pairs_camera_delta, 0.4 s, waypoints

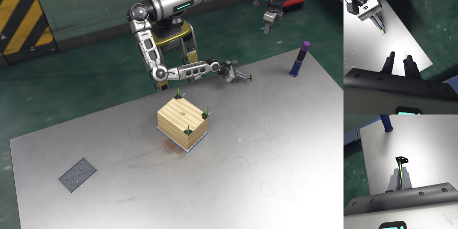R 391 -203 1779, 86 24 44, 7 81 -58, 7. L 473 -420 1612, 1 56 83, 54 -70 47, 30. Base. Camera 2148, -1 -57 -82

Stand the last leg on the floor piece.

R: position x=-86 y=-15 z=-125 rotation rx=-14.5 ry=-15.1 rz=+8.1 grip=-7 | L: position x=+0 y=+0 z=+0 | base forward=+0 left=+0 turn_left=+0.0
